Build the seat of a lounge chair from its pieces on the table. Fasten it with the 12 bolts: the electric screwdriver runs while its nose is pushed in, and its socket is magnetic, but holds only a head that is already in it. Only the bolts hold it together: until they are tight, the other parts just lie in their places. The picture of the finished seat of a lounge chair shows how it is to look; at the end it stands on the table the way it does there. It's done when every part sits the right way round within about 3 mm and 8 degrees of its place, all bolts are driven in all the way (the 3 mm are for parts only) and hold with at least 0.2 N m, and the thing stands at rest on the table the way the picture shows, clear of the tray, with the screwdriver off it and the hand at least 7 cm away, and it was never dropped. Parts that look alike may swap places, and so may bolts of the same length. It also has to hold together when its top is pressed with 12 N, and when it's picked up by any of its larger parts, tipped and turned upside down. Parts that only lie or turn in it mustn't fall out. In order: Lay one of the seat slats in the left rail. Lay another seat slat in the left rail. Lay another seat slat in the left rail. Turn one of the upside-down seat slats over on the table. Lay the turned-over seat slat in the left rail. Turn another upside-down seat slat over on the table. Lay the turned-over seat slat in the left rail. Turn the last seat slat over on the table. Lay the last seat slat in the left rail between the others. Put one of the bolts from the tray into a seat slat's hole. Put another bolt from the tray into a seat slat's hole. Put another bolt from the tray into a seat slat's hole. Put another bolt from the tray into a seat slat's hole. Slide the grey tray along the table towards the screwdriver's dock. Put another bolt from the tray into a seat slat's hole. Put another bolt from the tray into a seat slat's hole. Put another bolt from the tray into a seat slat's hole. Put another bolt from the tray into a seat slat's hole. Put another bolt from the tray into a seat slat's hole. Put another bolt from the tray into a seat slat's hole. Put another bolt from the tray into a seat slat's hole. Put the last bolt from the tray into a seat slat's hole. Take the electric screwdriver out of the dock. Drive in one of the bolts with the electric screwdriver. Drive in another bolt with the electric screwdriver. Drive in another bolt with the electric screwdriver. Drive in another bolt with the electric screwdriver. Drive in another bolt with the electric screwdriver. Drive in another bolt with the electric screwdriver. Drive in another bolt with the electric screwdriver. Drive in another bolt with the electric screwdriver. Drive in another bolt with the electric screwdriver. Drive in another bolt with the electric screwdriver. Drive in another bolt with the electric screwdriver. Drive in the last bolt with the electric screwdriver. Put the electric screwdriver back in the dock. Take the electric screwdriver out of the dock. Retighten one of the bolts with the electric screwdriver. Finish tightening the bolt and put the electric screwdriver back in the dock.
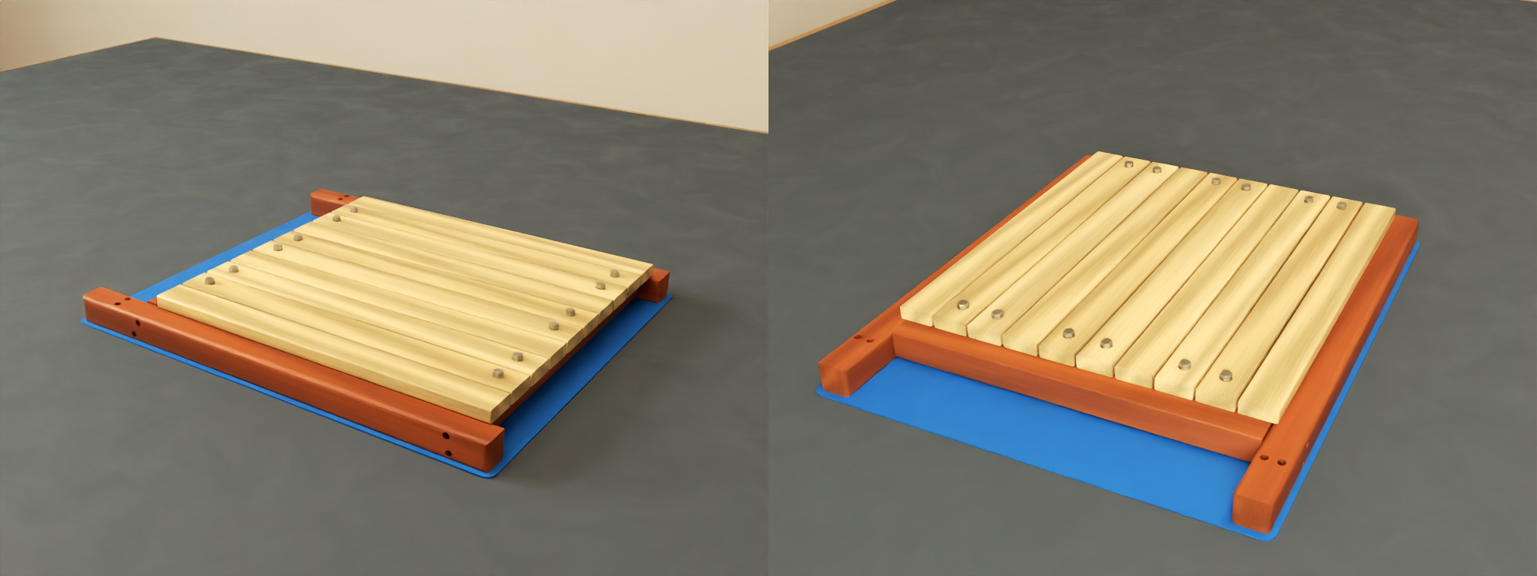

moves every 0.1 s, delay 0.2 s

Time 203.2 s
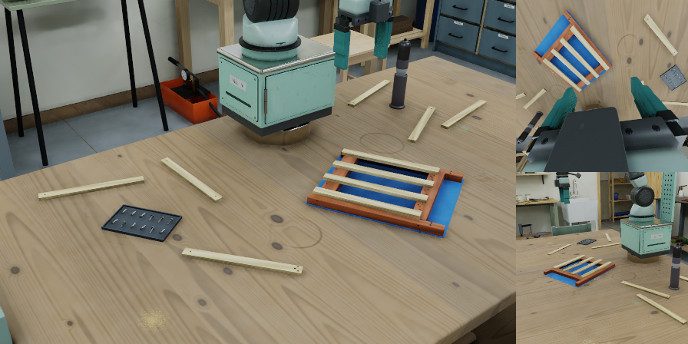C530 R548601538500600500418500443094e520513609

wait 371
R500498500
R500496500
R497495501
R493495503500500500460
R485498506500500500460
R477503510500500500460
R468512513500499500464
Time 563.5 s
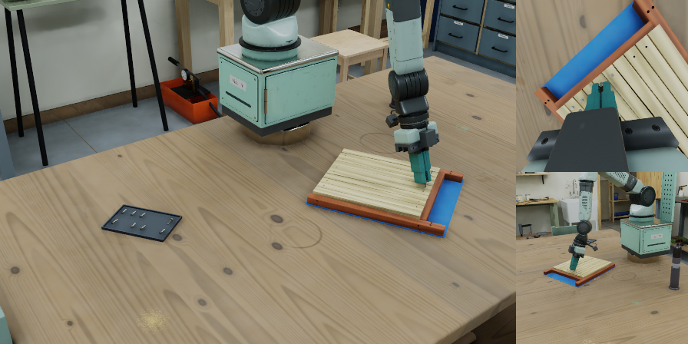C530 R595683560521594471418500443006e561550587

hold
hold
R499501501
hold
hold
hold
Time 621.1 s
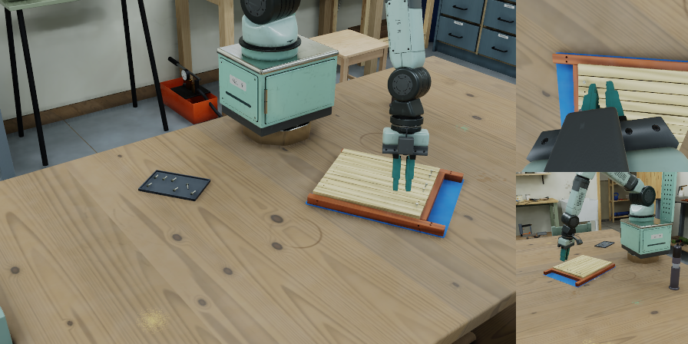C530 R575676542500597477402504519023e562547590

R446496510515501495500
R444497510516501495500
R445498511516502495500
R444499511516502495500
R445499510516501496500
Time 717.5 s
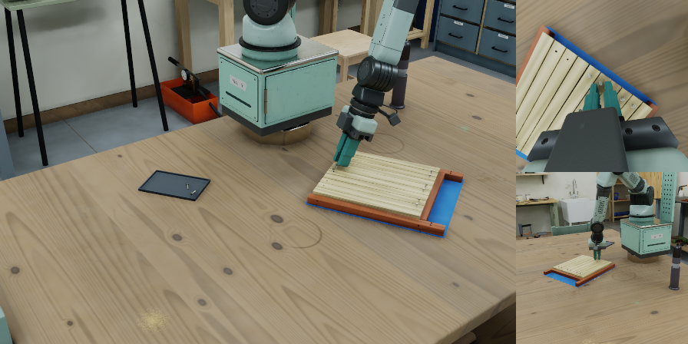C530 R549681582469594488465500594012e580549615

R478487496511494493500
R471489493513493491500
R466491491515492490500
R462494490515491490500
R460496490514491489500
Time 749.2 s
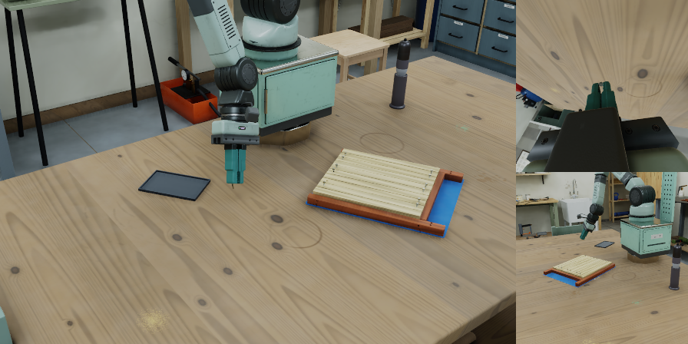C530 R490670537496589454579531553006e476540578

R541500507513493509500e570492495
R537501509512494508500e563495500
R534501511511495506500e562497504
R531502512510495506500e544500504
R530502513510494506500
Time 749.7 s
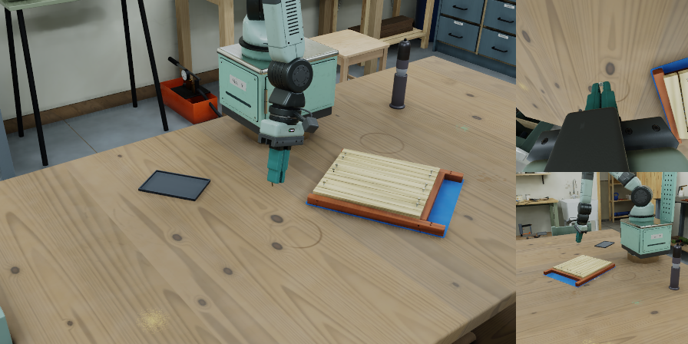C530 R511670540486596474567529569006e512535575

R531504519512494506500
R536505525514493506500
R538507530516492507500
R534508532517492507500
R528509531516492506500
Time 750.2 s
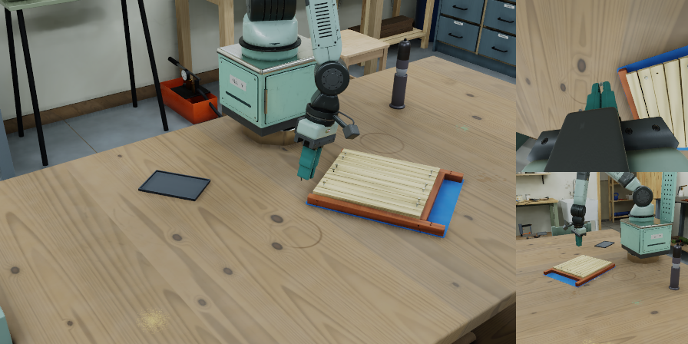C530 R529671549477597492556519581006e519540572

R522510527514493505500
R515511520510494504500
R510512514507496502500
R506510509504498501500
R502507504
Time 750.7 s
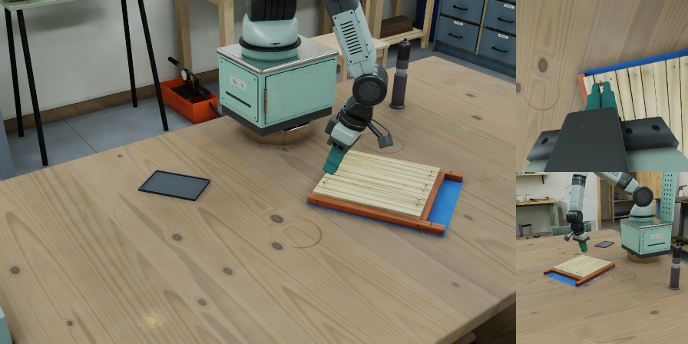C530 R541677562468594512544503590006e524549566

R501504502
hold
hold
hold
hold
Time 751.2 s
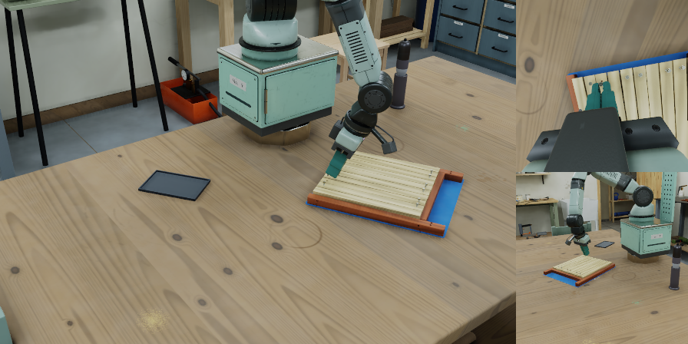C530 R542679564468594514543502590006e525551566

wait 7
R500501500
R499504500
R499508500
R500509500
R500507499
R500505499
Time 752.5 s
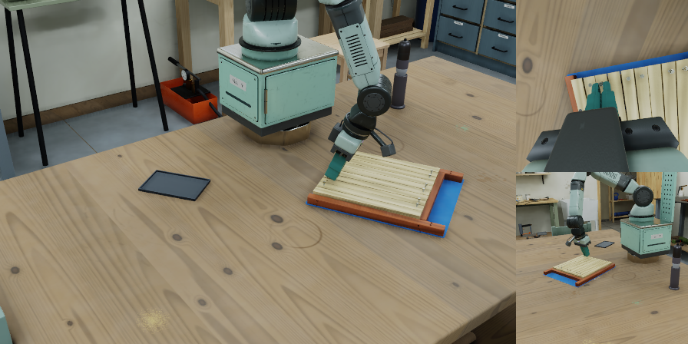C530 R541682564468594514543501590006e526553565

hold
R501502501
hold
R500501501
R499501500
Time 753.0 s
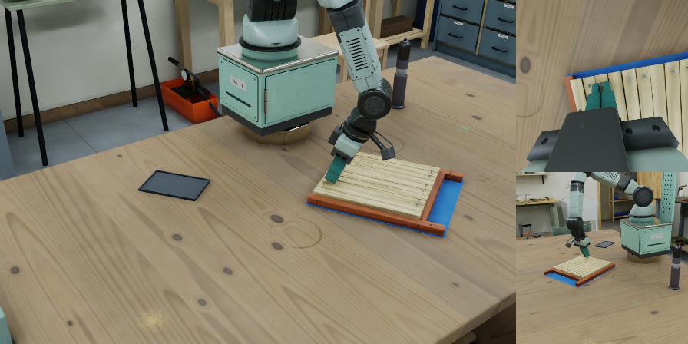C530 R541683564467594514543502590006e527554564

R500500499
hold
R501501500
hold
R500501500
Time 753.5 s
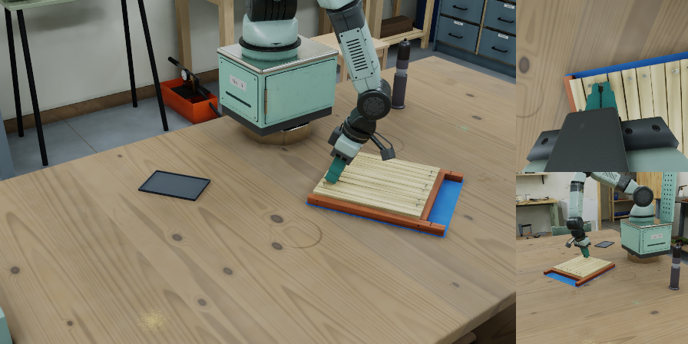C530 R541683564468594514543502590006e526554564

R499501500
hold
R500501500
R500501500
hold
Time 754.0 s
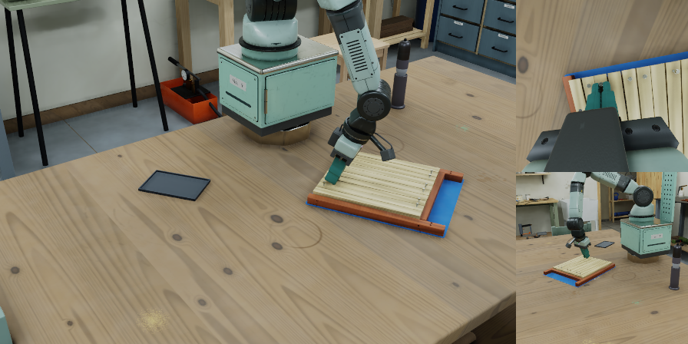C530 R541684564468594514543502590006e527555564

hold
hold
hold
R500501500500500500515
R500501500500500500506
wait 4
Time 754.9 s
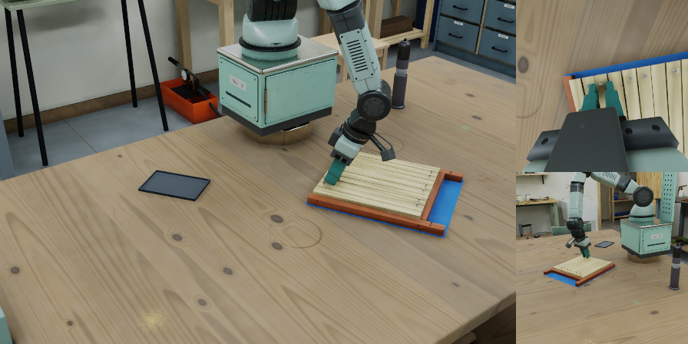C530 R542684564468594514543501590013e527555564

hold
hold
hold
hold
hold
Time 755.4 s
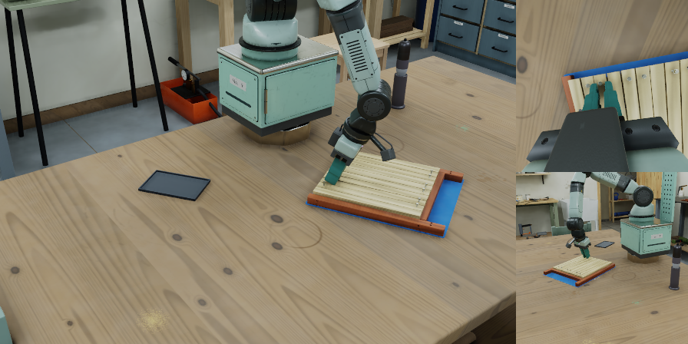C530 R542684564468594514543501590012e526555564

hold
hold
hold
hold
hold
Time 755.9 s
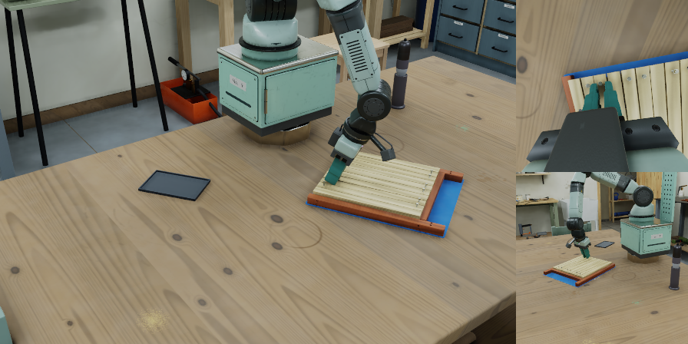C530 R542684564468594514543501590012e526555564

hold
hold
hold
hold
hold
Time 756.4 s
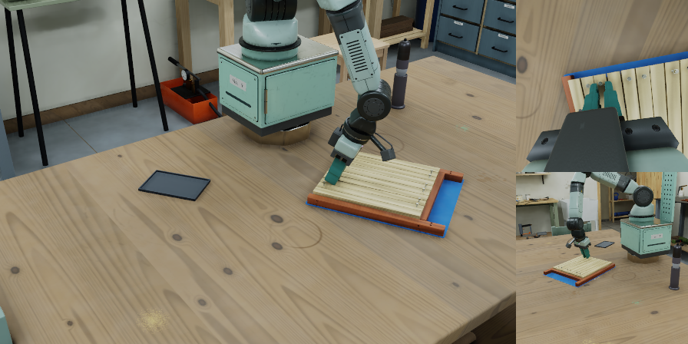C530 R542684564468594514543501590012e526555564

hold
hold
hold
hold
hold
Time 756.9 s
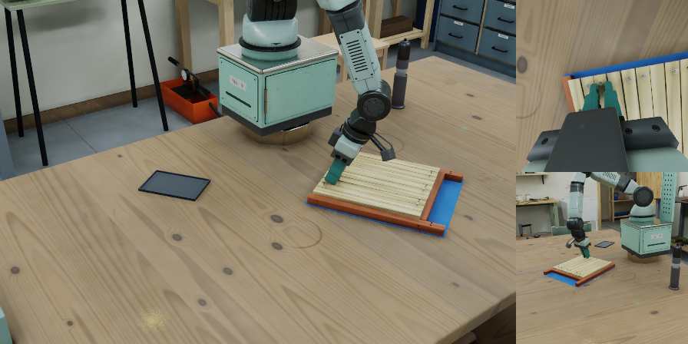C530 R542684564468594514543501590012e526555564

hold
hold
hold
hold
hold
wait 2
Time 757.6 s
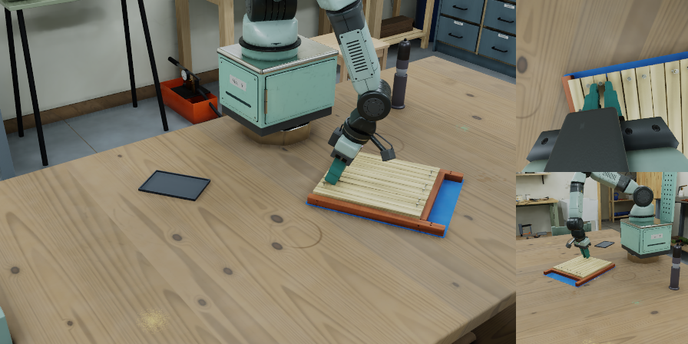C530 R542684564468594514543501590012e526555564

hold
hold
hold
hold
hold
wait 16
